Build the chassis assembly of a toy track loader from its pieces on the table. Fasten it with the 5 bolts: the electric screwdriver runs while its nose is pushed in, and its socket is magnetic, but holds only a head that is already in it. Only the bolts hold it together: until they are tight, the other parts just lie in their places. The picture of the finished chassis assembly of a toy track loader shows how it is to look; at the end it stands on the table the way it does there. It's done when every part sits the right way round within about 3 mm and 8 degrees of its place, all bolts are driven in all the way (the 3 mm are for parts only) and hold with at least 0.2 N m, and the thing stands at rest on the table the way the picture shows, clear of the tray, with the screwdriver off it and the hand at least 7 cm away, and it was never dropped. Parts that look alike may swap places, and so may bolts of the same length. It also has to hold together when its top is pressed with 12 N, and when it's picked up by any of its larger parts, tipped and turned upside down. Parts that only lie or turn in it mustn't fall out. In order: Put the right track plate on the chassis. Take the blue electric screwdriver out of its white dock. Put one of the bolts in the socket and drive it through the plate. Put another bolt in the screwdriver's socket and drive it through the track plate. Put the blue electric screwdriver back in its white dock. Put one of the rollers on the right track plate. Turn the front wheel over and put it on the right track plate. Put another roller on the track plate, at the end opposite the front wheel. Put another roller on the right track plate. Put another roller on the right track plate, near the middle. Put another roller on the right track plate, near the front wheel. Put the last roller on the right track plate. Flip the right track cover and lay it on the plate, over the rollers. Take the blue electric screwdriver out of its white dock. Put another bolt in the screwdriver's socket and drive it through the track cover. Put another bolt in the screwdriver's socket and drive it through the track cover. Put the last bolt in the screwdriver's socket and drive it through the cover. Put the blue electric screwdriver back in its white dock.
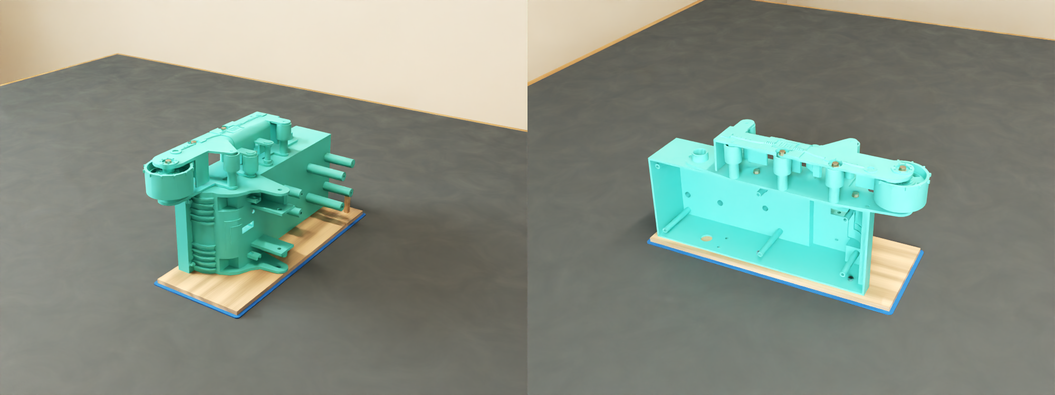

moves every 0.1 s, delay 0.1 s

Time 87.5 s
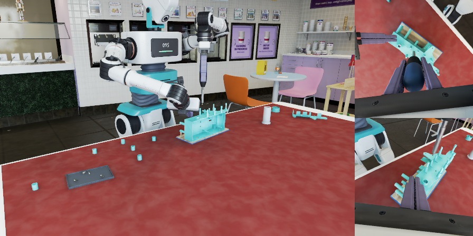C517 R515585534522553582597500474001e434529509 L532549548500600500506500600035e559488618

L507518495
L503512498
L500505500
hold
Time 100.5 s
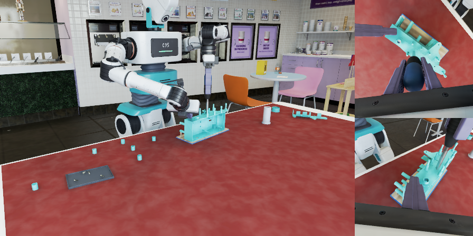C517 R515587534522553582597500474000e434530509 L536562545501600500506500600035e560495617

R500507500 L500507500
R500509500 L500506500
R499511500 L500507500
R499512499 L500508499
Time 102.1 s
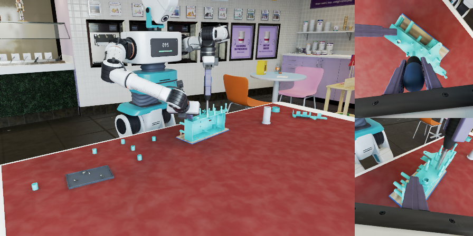C517 R515587534523551583597498474000e435532510 L536563546501600499506501600035e560496616

hold
L500510499
hold
hold
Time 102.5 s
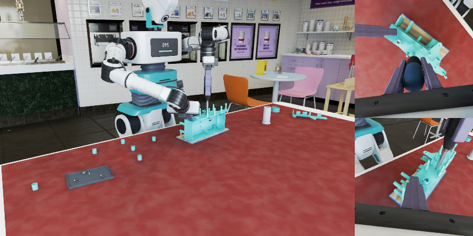C517 R515587534523551583597498474000e435532510 L536563546501600499506501600035e560496616

hold
R498514499
hold
L500510499
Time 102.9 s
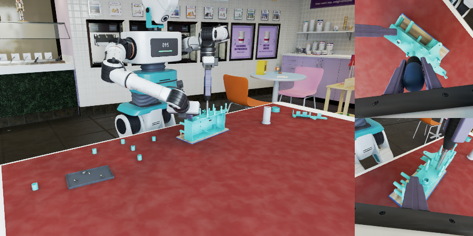C517 R515587534523551583597498474000e435532510 L536564546501600499506501600035e560496616

R498513499
hold
hold
hold
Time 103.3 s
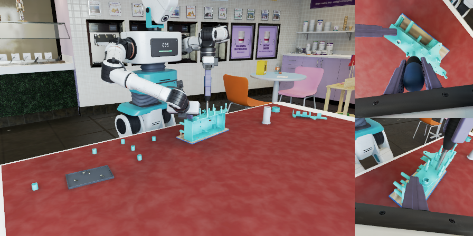C517 R515587534523551583597498474000e435532510 L536564546501600499506501600035e560496616

hold
hold
hold
hold
Re495544514 Le505523499
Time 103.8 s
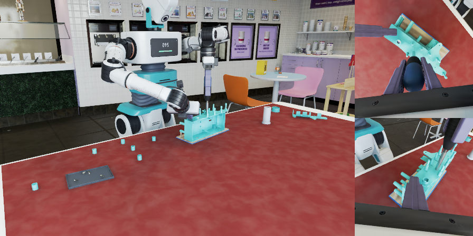C517 R515587534523551583597498474000e435532510 L536564546501600499506501600035e560496616

hold
L501509500
L501507500
L501506500
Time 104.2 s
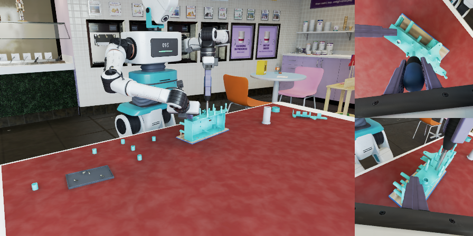C517 R515587534523551583597498474000e434542513 L536564546501600499506501600035e561501616

L501503499
R498512499 L500500499
R498510499 L500498499
R498507499 L500496500
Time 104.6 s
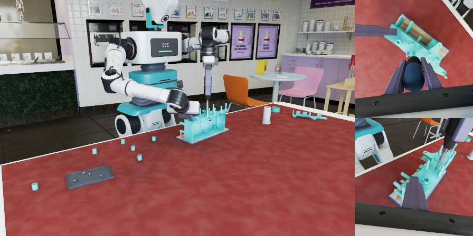C517 R515587534523551583597498474000e434543513 L536563546501600499506501600035e561500616

R498505499 L500494500
R499502500 L500492500
R499500500 L500494499
R500498500 L500496499
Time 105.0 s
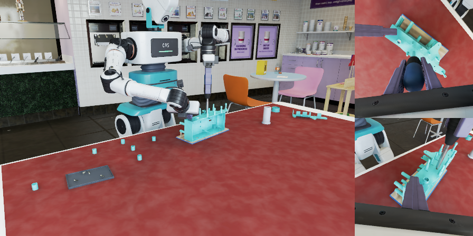C517 R515587534522552582597499474000e434542513 L536561546501600500506500600035e561499616

L500497500
hold
hold
R500500500
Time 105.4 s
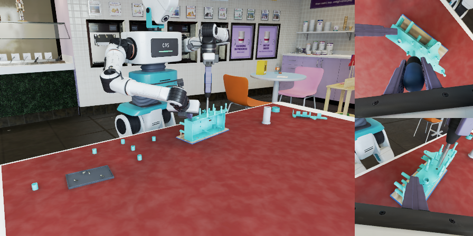C517 R515587534522553582597500474000e433542512 L536560545501600500506500600035e561499616

hold
hold
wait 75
R500498500 L500497500
R500497500 L500494500
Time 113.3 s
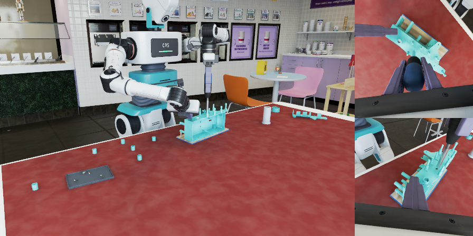C517 R515587534522553582597500474000e433542512 L536560545501600500506500600035e561499616

R499494499500501501500 L500490500
R497491498500502503500 L500487501
R494487494500504507500 L500486500
R490484491500507511500 L500486500
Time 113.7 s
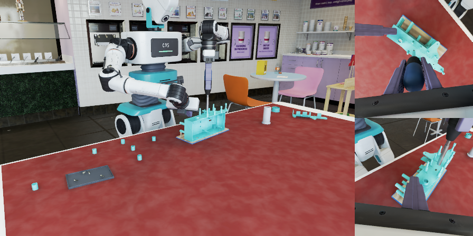C517 R514584533522554581596503472000e432540512 L536556546501600500506500600035e560497616

R486484487500510515500 L499488500
R482485484500513519500 L499491500
R478488481500516522500 L500494500
R475493478500518524514
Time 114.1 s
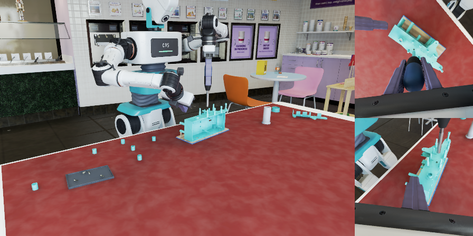C517 R507577527522560577586526456000e427535510 L536551545501600500506500600035e559495616

R474497476500519525510
R473500475500519525500
R472501473500520524500
R471500472499521523500
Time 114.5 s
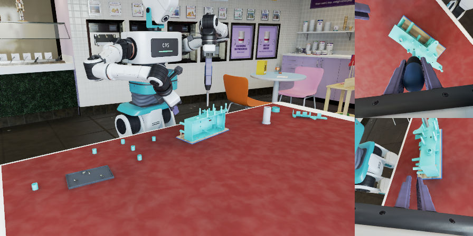C517 R496576516520568571554553434014e420529508 L536551545501600500506500600035e559494616

R472501473499522523500
R473501473499522522500
R472502474499523521500
R472502474498523521500
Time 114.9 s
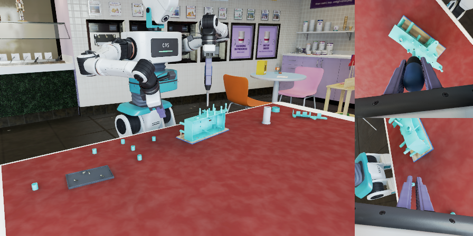C517 R484576503518576563508563422010e414524508 L536551545501600500506500600035e559494616

R471502474498524521500
R472501473498524520500
R472501472498525519500
R472500473498525518500
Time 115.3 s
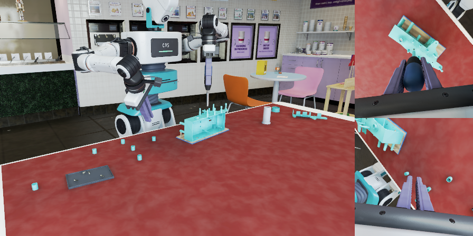C517 R471577491515583554460555427010e409521509 L536551545501600500506500600035e559495616

R471500473497526517500
R472501473497526517500
R472501474497526517500e495491501
R472501474497527516500
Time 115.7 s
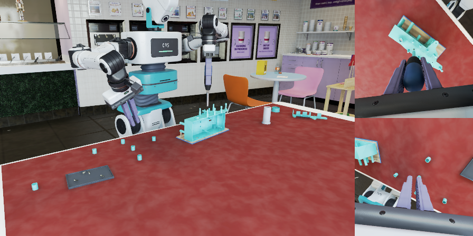C517 R458577479513588545422537450010e405518509 L536551545501600500506500600035e559494616

R471501474496528514500
R471501474496528514500
R471501473496528513500
R472501473496528512500
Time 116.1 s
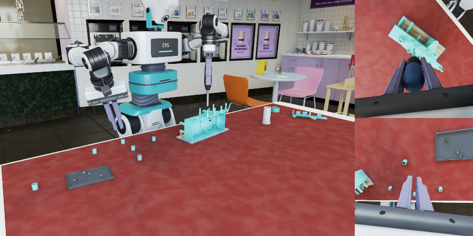C517 R446577467510593535402516487010e403515510 L536551545501600500506500600035e559495616

R472501474496528512500
R473502474495528512500
R475506475495529511500
R477512477495530509500
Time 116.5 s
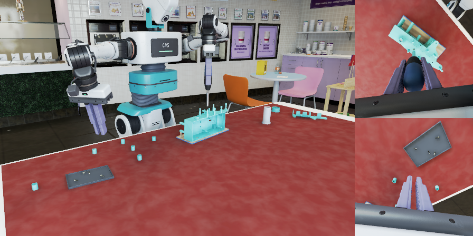C517 R435578457508596527403501525010e404514509 L536551545501600500506500600035e559495616

R480518481495530508500
R483523484494529508500
R487528486494530507500
R490531489494530506500
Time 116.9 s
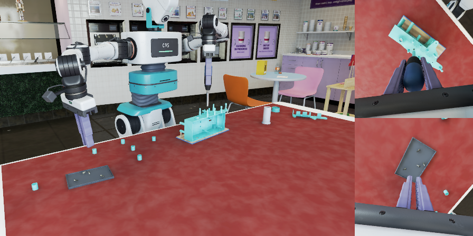C517 R425587447505599515429493570010e403516510 L536551545501600500506500600035e559495616

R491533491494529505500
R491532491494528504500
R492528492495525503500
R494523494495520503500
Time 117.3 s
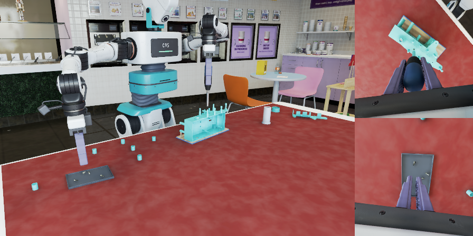C517 R421601443502600505466496594010e400520511 L536551545501600500506500600035e559495616

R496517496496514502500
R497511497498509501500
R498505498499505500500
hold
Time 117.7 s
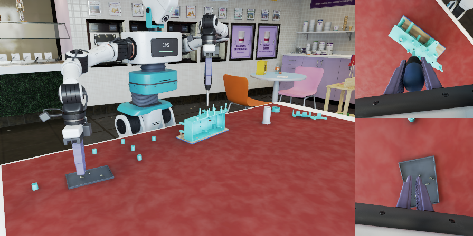C517 R420608441500600500486500599010e400523511 L536551545501600500506500600035e559495616

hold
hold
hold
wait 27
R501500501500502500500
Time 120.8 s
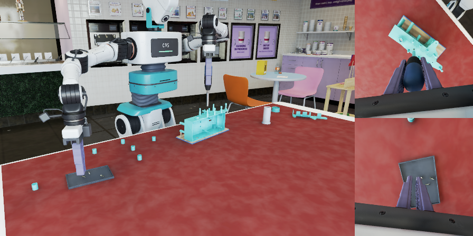C517 R420608441500600500486500599010e399523511 L536551545501600500506500600035e559495616

R501500502500506500500
R502500504500511500500
R503500506500517500500
R504499507500523500500
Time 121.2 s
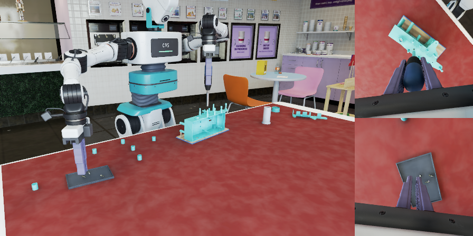C517 R421608442500600500499500600010e398523512 L536551545501600500506500600035e559495616

R506499508500529500500
R507500509500531500500
R506500509500532500500e494494502
R506500508500529500500
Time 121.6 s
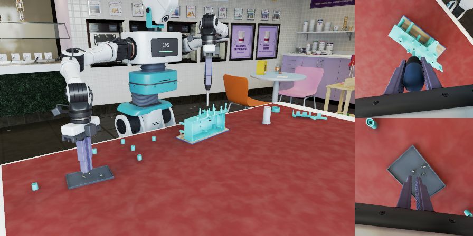C517 R423608446500600499542501591010e395522513 L536551545501600500506500600035e559495616

R505499507500524499500
R503500506501517500500
R502500503501511500500
R501500501500506500500
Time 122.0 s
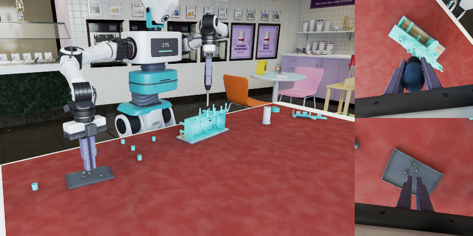C517 R425608449500600500569501573010e393520514 L536551545501600500506500600035e559494616

hold
hold
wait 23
R500500500500499500503
R500501500500496500500
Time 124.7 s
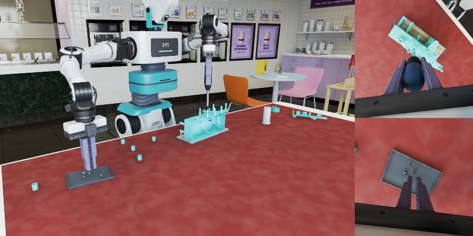C517 R425608449500600500571501570010e393520514 L536551545501600500506500600035e559494616

R499502499500492500500
R497503497500484500500
R496504496500477500503
R496506496500474500497
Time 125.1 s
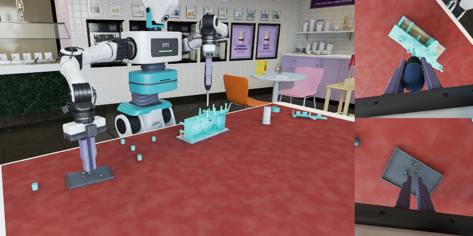C517 R424609448500600500560501580013e393520514 L536551545501600500506500600035e559494616

R496507496500473500500
R496507497500477500497
R497507497500483499497
R498506498500490500500
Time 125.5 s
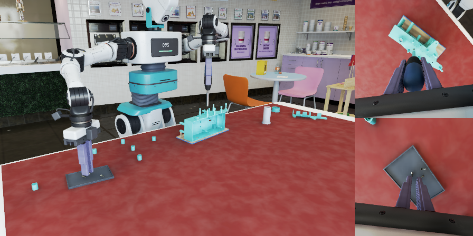C517 R423612447500600500526500597010e395522513 L536551545501600500506500600035e559494616

R499505499500495500500
hold
hold
R500500500500500500503
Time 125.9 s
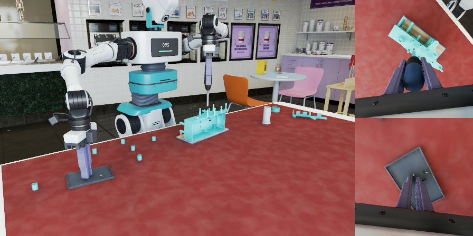C517 R422614446500600500516500599010e396523513 L536551545501600500506500600035e559494616

R500500500500500500503
R500500500500500500503
R500500500500500500497
hold
R500500500500500500497
R500500500500500500497
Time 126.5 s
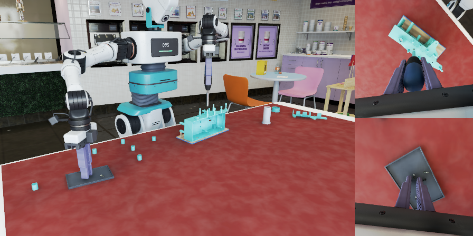C517 R422614446500600500516500599013e396523513 L536551545501600500506500600035e559494616

R500499500500500500506
R500499500500500500506
R500500500
R500502500
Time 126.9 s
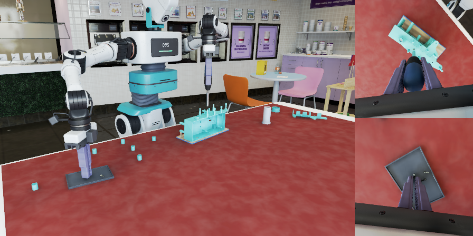C517 R422614446500600500516500599006e396523513 L536551545501600500506500600035e559494616

R500503501499501500500
R499502501
R499502500
R499503500
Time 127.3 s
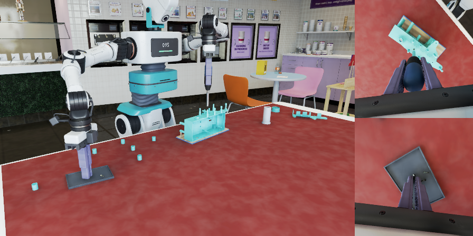C517 R422615446500600499517501599006e396523513 L536551545501600500506500600035e559494616

R500503500
R500504500
R500500500
hold
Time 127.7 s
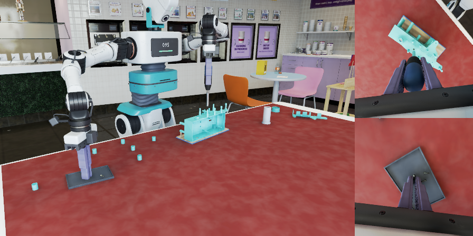C517 R422615446500600499517501599006e396524513 L536551546501600500506500600035e559494616

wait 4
R500500500500500500497
hold
hold
hold
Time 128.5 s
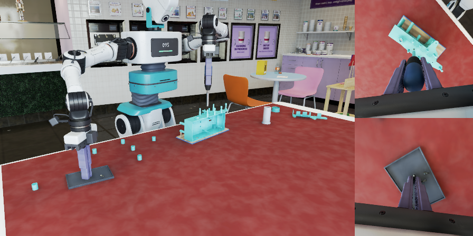C517 R422615446500600499517501599006e396524513 L536551545501600500506500600035e559494616

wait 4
R500500500500500500506
hold
hold
hold
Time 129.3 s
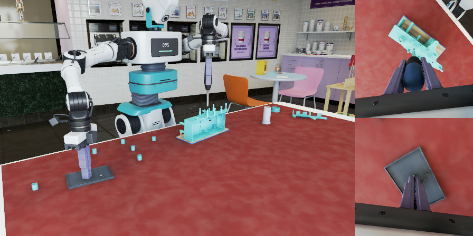C517 R422615446500600499517501599002e396524513 L536551545501600500506500600035e559494616

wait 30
R500498500
R500494501500499500500
R501490502501497500500
R503488505502495499500
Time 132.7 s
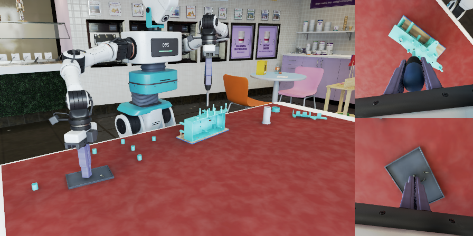C517 R422613446500600500515500599002e396523513 L536551545501600500506500600035e559494616

R508486509502490497500
R512484515503485495500
R515485521504480493500
R519487526505475492500
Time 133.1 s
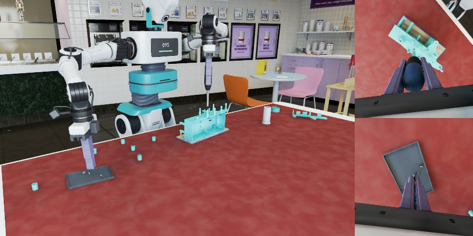C517 R426607451505600504497497600002e392521514 L536551545501600500506500600035e559494616

R521490530505471491500
R523492531505470489500
R524494532504470487500
R523495532503471487500
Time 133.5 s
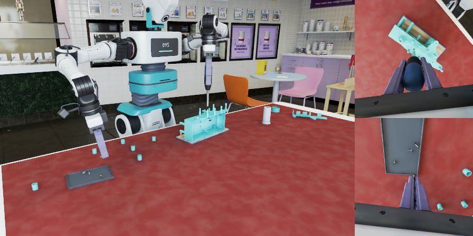C517 R436603464516598515453494588002e387519516 L536551545501600500506500600035e559494616

R523496532502471486500
R523496532501471485500
R522495533500472484500
R522494533499472483500
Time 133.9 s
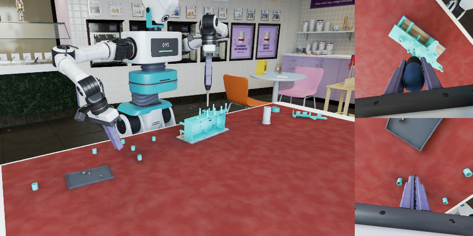C517 R446601479527593527420506559002e384518518 L536551545501600500506500600035e559494616

R522494533498472483500
R523495533498473482500
R523495533497474481500
R523495531496475480500
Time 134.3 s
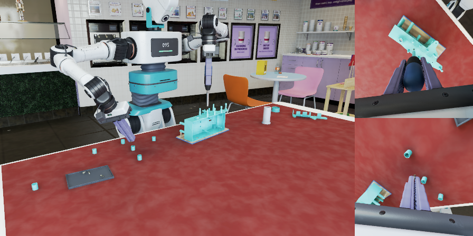C517 R456599494537585538407531521002e381518520 L536551545501600500506500600035e559494616

R522495531496475479500
R522495531495476478500
R523495532494477478500
R523495532493478478500
